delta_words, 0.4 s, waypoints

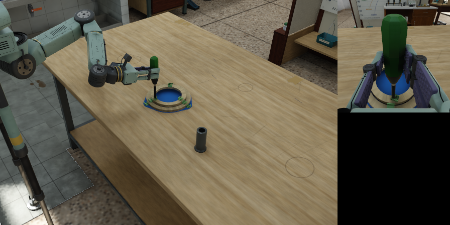R -69 755 1235, 86 20 48, 49 -1 -87, 33. Base. Camera 927, 0 62 78, 100 0 0

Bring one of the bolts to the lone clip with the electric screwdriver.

R right 10 up 1 near 24 tipaway 10 tipleft 4 close 14 B500500500
